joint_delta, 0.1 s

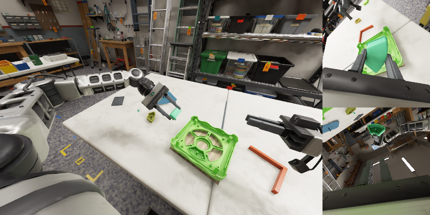R joints 63 55 -71 98 165 -50 103, 449 -77 249, -1 100 -1, -97 0 25, 17. L joints 74 67 -78 102 140 -62 56, 421 164 199, -3 -87 -49, -63 40 -66, 43. Torso joints 351. Base. Head 30 38. Camera 115 43 477, 68 39 -61, 50 -87 0

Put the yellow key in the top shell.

R486497506500500505495500 L446449533511551593394487 T505 B500500500 E500500
